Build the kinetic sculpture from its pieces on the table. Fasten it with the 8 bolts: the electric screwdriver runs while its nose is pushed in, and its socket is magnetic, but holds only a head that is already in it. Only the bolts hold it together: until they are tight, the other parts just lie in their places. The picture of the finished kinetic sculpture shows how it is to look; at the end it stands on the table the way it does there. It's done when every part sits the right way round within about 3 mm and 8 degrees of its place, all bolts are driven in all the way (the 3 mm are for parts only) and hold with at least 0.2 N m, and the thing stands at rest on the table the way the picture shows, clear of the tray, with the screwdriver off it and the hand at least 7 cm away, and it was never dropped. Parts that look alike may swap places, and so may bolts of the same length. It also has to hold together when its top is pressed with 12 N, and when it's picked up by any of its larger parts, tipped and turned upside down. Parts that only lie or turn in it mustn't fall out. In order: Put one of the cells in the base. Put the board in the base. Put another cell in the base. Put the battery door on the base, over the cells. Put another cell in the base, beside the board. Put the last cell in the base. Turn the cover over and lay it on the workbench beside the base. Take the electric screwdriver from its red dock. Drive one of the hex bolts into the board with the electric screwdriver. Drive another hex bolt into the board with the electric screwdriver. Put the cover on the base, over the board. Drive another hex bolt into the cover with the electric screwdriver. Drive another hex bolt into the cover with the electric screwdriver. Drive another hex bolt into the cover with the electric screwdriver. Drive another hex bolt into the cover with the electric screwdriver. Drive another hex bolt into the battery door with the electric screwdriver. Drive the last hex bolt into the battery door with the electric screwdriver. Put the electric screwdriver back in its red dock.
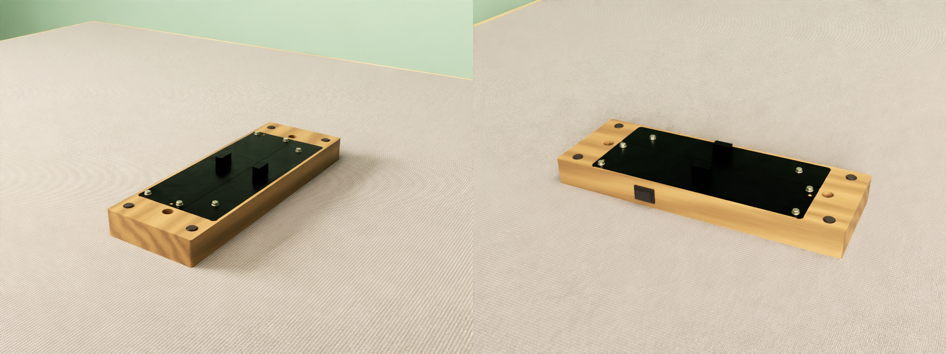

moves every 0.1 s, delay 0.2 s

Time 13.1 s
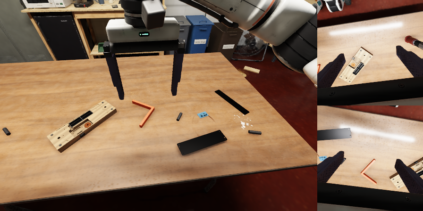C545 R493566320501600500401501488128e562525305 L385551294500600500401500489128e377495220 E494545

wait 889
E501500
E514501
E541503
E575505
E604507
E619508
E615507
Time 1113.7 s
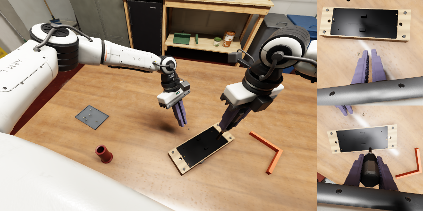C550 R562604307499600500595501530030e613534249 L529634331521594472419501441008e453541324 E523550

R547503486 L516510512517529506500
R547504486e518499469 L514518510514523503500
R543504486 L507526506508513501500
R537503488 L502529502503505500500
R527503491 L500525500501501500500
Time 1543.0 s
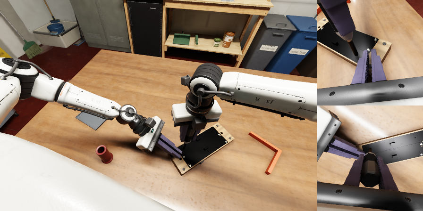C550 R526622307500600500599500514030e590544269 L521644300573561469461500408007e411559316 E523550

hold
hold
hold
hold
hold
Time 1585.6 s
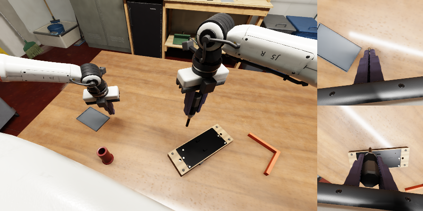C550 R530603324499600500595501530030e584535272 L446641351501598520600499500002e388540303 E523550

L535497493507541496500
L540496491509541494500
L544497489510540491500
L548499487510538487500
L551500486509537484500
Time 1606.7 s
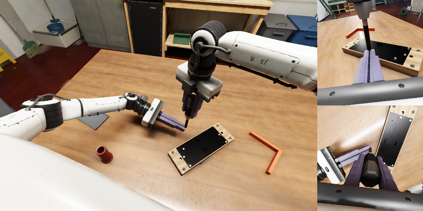C550 R528607325501600500563500423030e581537273 L529635325589524462461500408002e419583306 E523550

R500500500500476501500
R500500500501475501500
R500500500501475501500
R500500500500475501500
R500500501500475501500
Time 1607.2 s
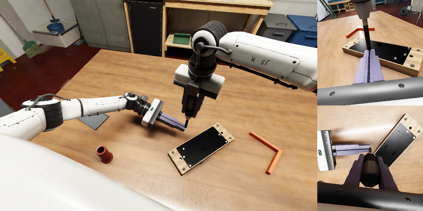C550 R528607324500600500590500457030e582537272 L529635325589524462461500408002e419583306 E523550

R500500500500474501500
R500500500501474501500
R500500499501475501500
R500500500500475500500
R500500500500475500500
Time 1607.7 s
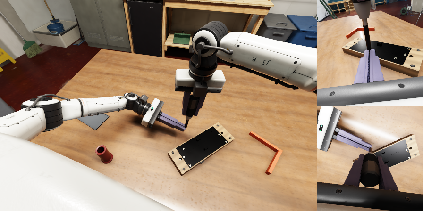C550 R529607324500600500600500504030e582537272 L529635325589524462461500408002e419583306 E523550

R500500500500475501500
R500500500500479501500
R500500501500485501500
R499500500500492501500
R499500500
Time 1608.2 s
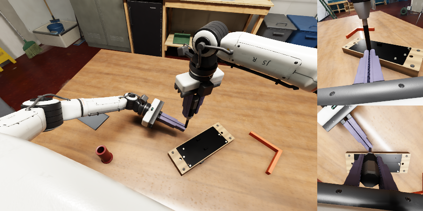C550 R529607325500600500590500543030e582537272 L529635325589524462461500408002e419583306 E523550

R499500500501503501500
R499500500500509501500
R499500500500511501500
R499500499500510500500
R499500499501507500500
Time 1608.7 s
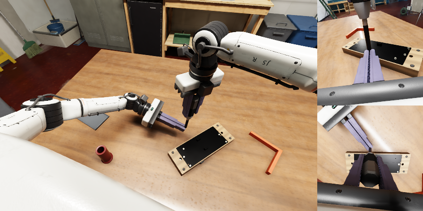C550 R529607325500600500593500536030e582537272 L529635325589524462461500408002e419583306 E523550

R499499500500503501500
hold
R499500500
hold
hold
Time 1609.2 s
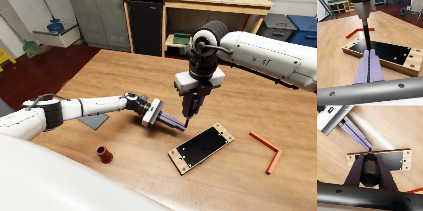C550 R529607324500600500595500530030e582537272 L529635325589524462461500408002e419583306 E523550

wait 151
L501500500500500500514
L501500500500500500507
hold
hold
hold
hold
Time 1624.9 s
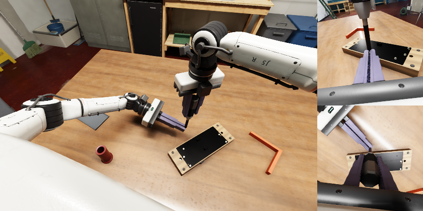C550 R529607324500600500595500530030e582537272 L529635325589524462461500408008e419583306 E523550

R501497500
R503492499
R510489500
R521492502
R533498503 L503501498501500501500
R544501503 L512501496502500504500
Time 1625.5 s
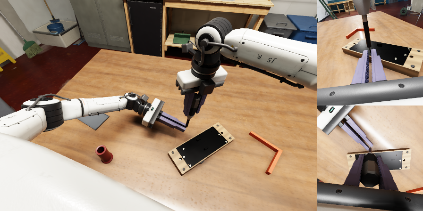C550 R532604325499600500595501530030e585536271 L529635325589524462461500408007e419583306 E523550

R549502502 L524502494504500509500
R550502502 L538504492506500515500
R544507502 L546505492507500518500e531473524
R531515500 L546504492508500519500
R516520499 L537507494507499517500
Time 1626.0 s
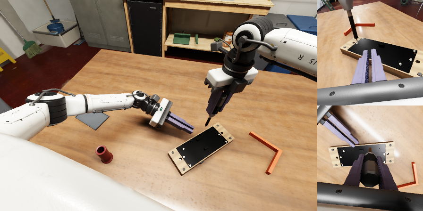C550 R556605326499600500595501530030e599537263 L542636322584540464461500408007e428576313 E523550

R506517500 L524511496505499512500
R501511501 L513514498503500507500
L505513499
L500510498
L499507499
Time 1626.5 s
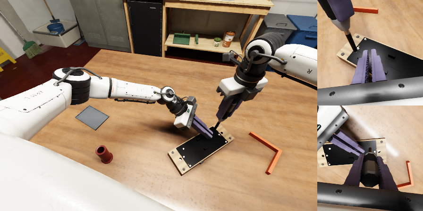C550 R562614326499600500595501530030e600541262 L557642319572561469461500408007e443568319 E523550

R500499499 L500504499
hold
hold
hold
hold
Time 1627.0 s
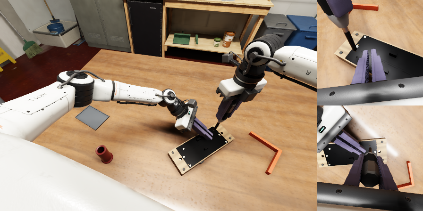C550 R562614326499600500595501530030e601541262 L557644319573561469461500408007e443570318 E523550

hold
hold
hold
hold
hold
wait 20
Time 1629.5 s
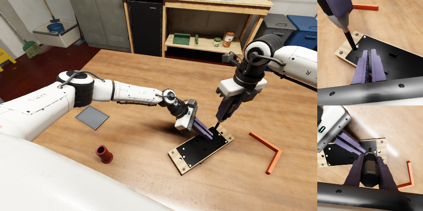C550 R562614326499600500595501530030e601541262 L557644319573561469461500408007e443570318 E523550

hold
hold
hold
hold
hold
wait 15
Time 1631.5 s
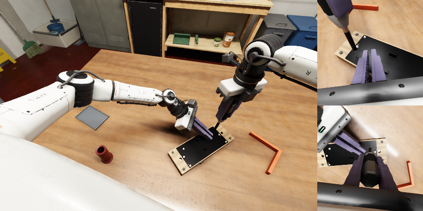C550 R562614326499600500595501530030e601541262 L557644319573561469461500408007e443570318 E523550

hold
hold
hold
hold
hold
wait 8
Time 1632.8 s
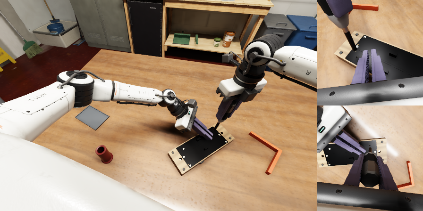C550 R562614326499600500595501530030e601541262 L557644319573561469461500408007e443570318 E523550

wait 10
R500501501
R499505502
R498509502
R498510502
R498508502
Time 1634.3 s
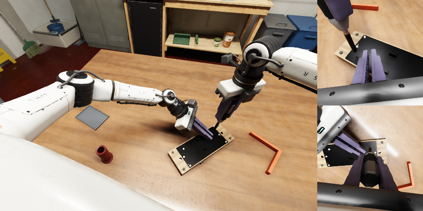C550 R562616326499600500595501530030e600542262 L557644319573561469461500408007e443570318 E523550

R498505501
R499503500
R500502500
R500502501
hold
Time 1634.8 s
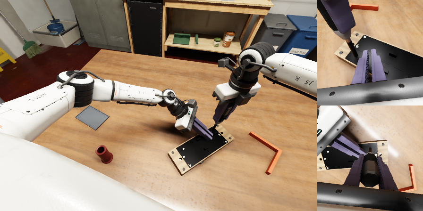C550 R561619327500600500595500530030e599544263 L557644319573561469461500408007e443570318 E523550

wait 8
R500499500
hold
hold
hold
hold
hold
R500500501
R499502501
R499503501
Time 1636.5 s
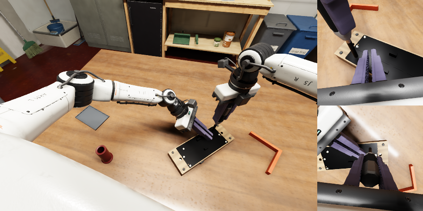C550 R561620327499600500595501530030e599544263 L557644319573561469461500408007e443570318 E523550

R499504500
R499506500
R499507500
R499507501
R499507501
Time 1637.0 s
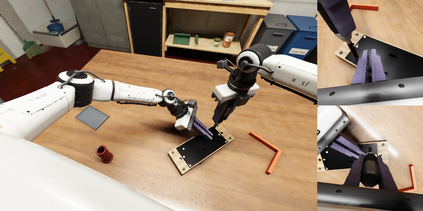C550 R561621327500600500595500530030e598544263 L557644319573561469461500408007e443570318 E523550

R499508500
R498508500501500501500
hold
hold
hold
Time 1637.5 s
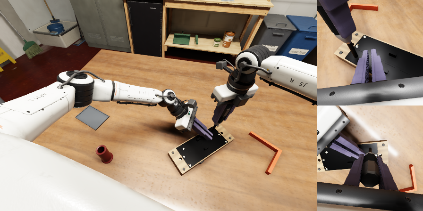C550 R561621327501600500595499530030e598545264 L557644319573561469461500408007e444570319 E523550

hold
hold
hold
hold
hold
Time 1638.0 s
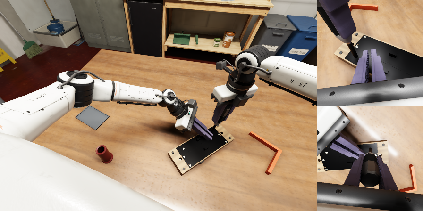C550 R561621327501600500595499530030e598545264 L557644319573561469461500408007e444570318 E523550

hold
hold
hold
hold
hold
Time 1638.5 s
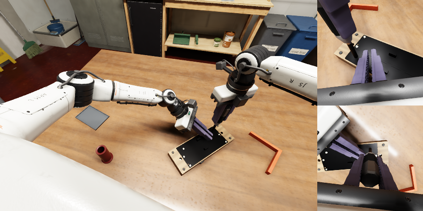C550 R561621327501600500595499530030e598545264 L557644319573561469461500408007e443570318 E523550

hold
hold
hold
hold
hold
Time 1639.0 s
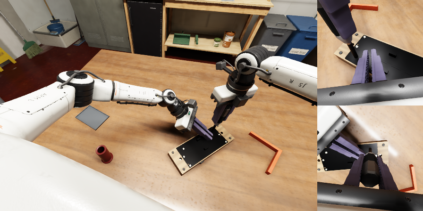C550 R561622327501600500595499530030e598545264 L557644319573561469461500408007e443570318 E523550

hold
hold
hold
hold
hold
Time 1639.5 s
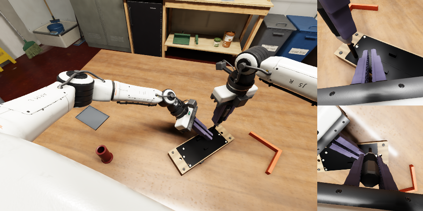C550 R561622327501600500595499530030e598545264 L557644319573561469461500408007e443570318 E523550

hold
hold
hold
hold
R499505501
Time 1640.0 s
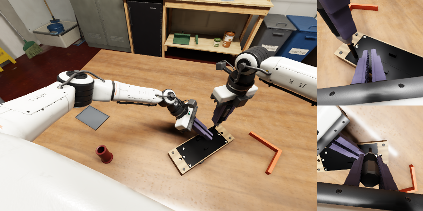C550 R561622327501600500595499530030e598545264 L557644319573561469461500408007e443570318 E523550

hold
hold
hold
hold
hold
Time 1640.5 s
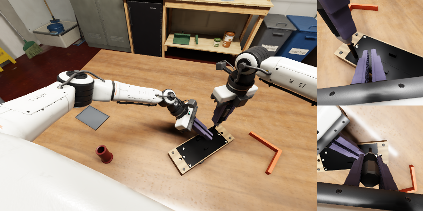C550 R561622327501600499595500530030e598545264 L557644319573561469461500408007e443570318 E523550

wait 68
R499501500
R499498500
R499494501
R499488501
R499475500
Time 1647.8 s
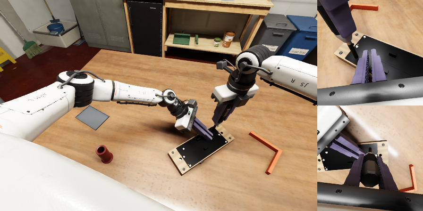C550 R561621327500600500595500530030e599544263 L557644319573561469461500408007e443570318 E523550

R504471493e508482495 L498502500
R515479478 L496495500
R526489464 L493486502
R531495457 L485475507
R531495457 L474470510501500501500
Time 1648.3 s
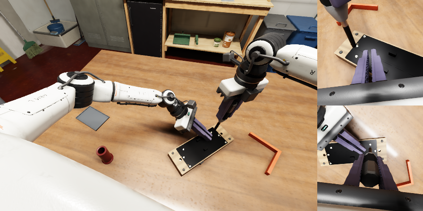C550 R565612321500600501595500530030e608540255 L556644319573561469461500408007e442569318 E523550

R529497456 L462473509503500506500
R527499454 L454479506504500511500
R528501455 L450484504505500515500
R530502457 L448488503506500516500
R529501460 L448490504507501517500e480457498
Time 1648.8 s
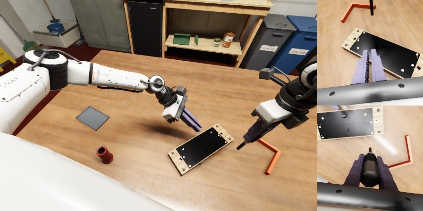C550 R581611297500600501595500530030e624539232 L537630324566571473462500408007e426550322 E523550

R525500464 L448490505506501517500
R517500474 L448490505506501517500
R510502484 L448491505506500517500e485470491
L448489507507500517500
R501499499 L446488506507501518500e481485488
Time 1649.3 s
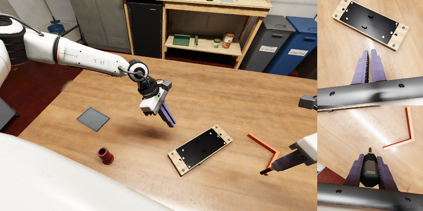C550 R593613279499600501595501530030e630541213 L509626326541589483461501408007e415532320 E523550

Re500496501 L445485506506501518500
L446485506506500517500e478496488
R500499500e500496500 L451486505506500515500
L457491503505500514500e486499490
Re500498500 L470492504504500510500
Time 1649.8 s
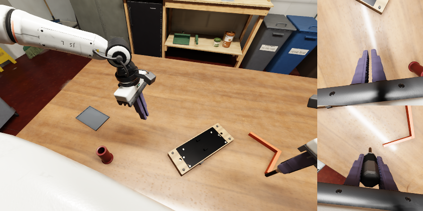C550 R594611278499600500595501530030e630539212 L481616329513599495461501408007e403523313 E523550

L480496503502500507500
L491497502
hold
hold
hold
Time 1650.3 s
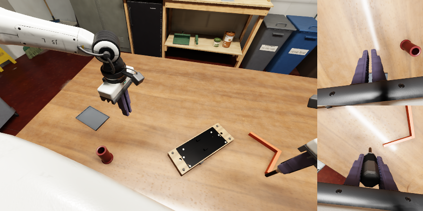C550 R594611278499600500595500530030e630539212 L469614330501600500461501408007e400522310 E523550

R500499500
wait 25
B497500500
B487500500
B472500500
B458500500
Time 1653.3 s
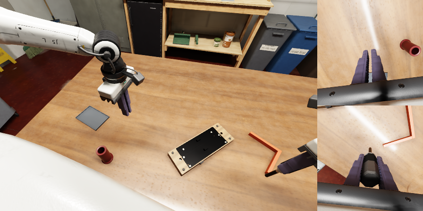C550 R594611278499600500595501530030e629539211 L469614330500600500461500408007e400522309 E523550

B449500500
B447500500
B452500499
B462500499
B477500500
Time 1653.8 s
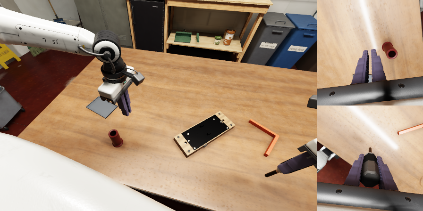C550 R594611278500600500595500530030e629539210 L469613331500600500461501408007e399522309 E523550

B493500502
R499500505499499500500 L497501502 B502500510
R495500510499498500500 L491501500499498501500 B503500522
R490499513500496500500 L483501496500496500500 B501500535
R487498516501495500500 L479500494500495500500 B499500546
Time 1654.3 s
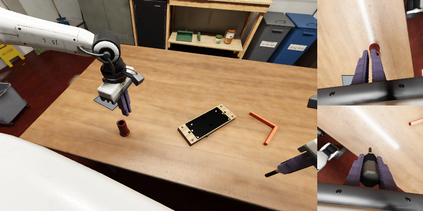C550 R593611279499600500595501531030e629539216 L468613330500600500462500408007e397522308 E523550

R486498517501495500500 L478500494500495500500 B499500556
R487499517500495499500 L480500495500495500500 B499500564
R488499514500496499500 L483500495500496500500 B500500571
R490499511500497500500 L486500495500496500500 B500500575
R493499508501497500500 L490500496 B500500576
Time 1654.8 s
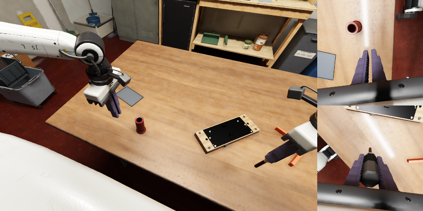C550 R587611287500600500592500539030e626539229 L458613328500600500470501405007e386526299 E523550

R496499505 L494500498500499501500 B499500575
R499499501 B500500572
R502499498 L502500500 B500500567
R505499494500502501500 L507500502500501500500 B500500560
R507499491500503501500 L511500503500503500500 B500500550
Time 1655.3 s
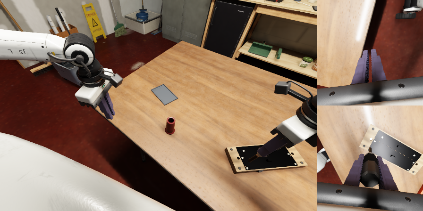C550 R584611290500600500591500542030e626539231 L454614327500600501473501404007e384527297 E523550

R509499488500504500500 L514500504500504500500 B500500539
R512499486500504500500 L518500505500504500500 B500500527
R513499483500505500500 L520499506500505500500 B500500515
R514499482500505500500 L522499506500505500500
R512500483500505500500 L520500504500505500500
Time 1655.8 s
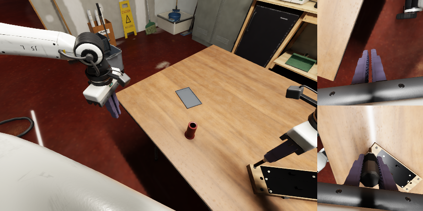C550 R589611284499600500593500536030e629539219 L462614329500600500467500406007e394525306 E523550

R508500488 L514500503500504500500
R504499494499502500500 L507500502
R501499497 L503500501
hold
R500499500
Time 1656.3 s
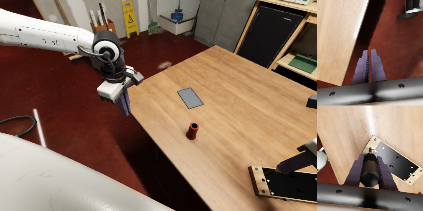C550 R594611278499600500595501530030e630539213 L469614331500600500461500408007e400523311 E523550

hold
R500499500
hold
R500499500
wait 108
R500498500
R500492499 L494500498
R499483500 L486502495
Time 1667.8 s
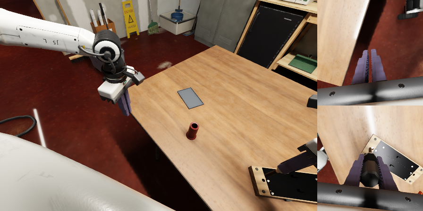C550 R594611278499600500595501530030e630539213 L469613331500600500461500408007e400523311 E523550

R492470504500502500500 L481508493e481513489
R484462511500505500500 L480515493
R475470521500509500500 L485522496
R468485529500512500500 L492527498
R464496534500514500500 L498530499
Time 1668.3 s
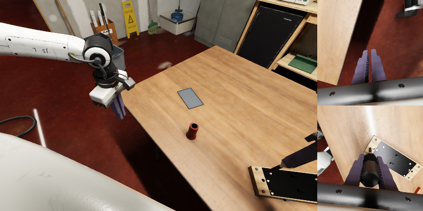C550 R589598281499600500597501525030e628535220 L461618328500600500461500408007e392529306 E523550

R461501537500514500500 L501529499e505516506
R461503536501514500500 L501523499
R462505535501514500500 L500517499
R461506534501514500500 L500509500
R460505534501514500500
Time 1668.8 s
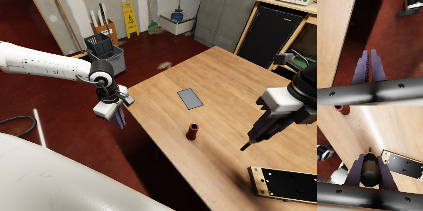C550 R569598300500600499600500499030e616535246 L460634327500600500461500408007e395536308 E523550

R460504533501514500500
R461504533501514500500 L500500500
R464505530501513500500
R468506527501512500500
R476504520501508500500
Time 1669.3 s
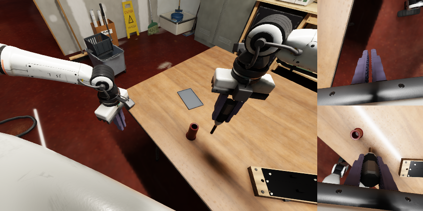C550 R547601318500600499596500473030e596536265 L460635327500600500461500408007e394536308 E523550

R485502513501505500500
R494500506
hold
hold
hold
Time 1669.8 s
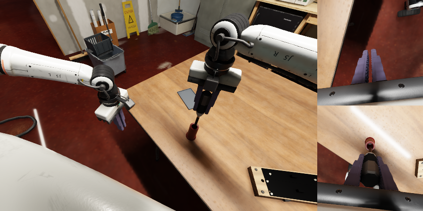C550 R538603325500600500592500462030e588536270 L460635327500600500461500408007e394536308 E523550

hold
hold
R500499500
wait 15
R500504502
R501511503
R501520502
R501526501
